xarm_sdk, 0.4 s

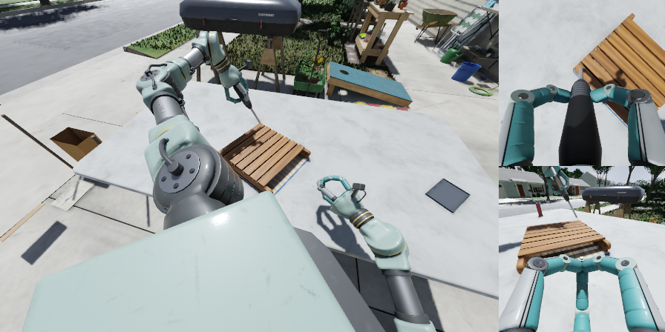R 421 280 870, 0 99 -14, 86 -7 -50, 0, tips 0 -7 133, 7 4 132, -6 4 133. L 317 737 966, 46 -18 -87, 10 -96 25, 27, tips 0 21 132, 19 -14 133, -17 -9 132. Base. Head 67 50. Camera 55 75 1357, 25 58 -77, 92 -40 0
right.set_servo_cartesian([421.2, 280.0, 869.8, -105.8, -58.9, 13.7])
right.set_gripper_position(0)
right.move_thumb(0.0, -7.4, 132.7)
right.move_index(7.1, 3.8, 132.5)
right.move_middle(-6.4, 4.4, 132.7)
left.set_servo_cartesian([317.3, 736.7, 966.1, 163.8, -25.2, 13.2])
left.set_gripper_position(162)
left.move_thumb(0.0, 21.1, 132.3)
left.move_index(19.2, -13.9, 132.5)
left.move_middle(-17.4, -9.2, 131.7)
base.move(0.0, 0.0, 0.0)
head.move(66.5, 50.4)

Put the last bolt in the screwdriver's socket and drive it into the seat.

right.set_servo_cartesian([421.1, 279.8, 870.0, -105.8, -58.9, 13.7])
right.move_thumb(0.0, -4.5, 131.3)
right.move_index(0.4, 1.0, 127.6)
right.move_middle(-1.3, 0.5, 128.7)
left.set_servo_cartesian([327.2, 736.0, 962.1, 163.3, -25.6, 13.6])
left.set_gripper_position(73)
left.move_thumb(1.0, 5.1, 120.3)
left.move_index(0.3, 2.2, 116.5)
left.move_middle(-4.3, -0.4, 122.7)
base.move(0.1, -0.1, 0.0)
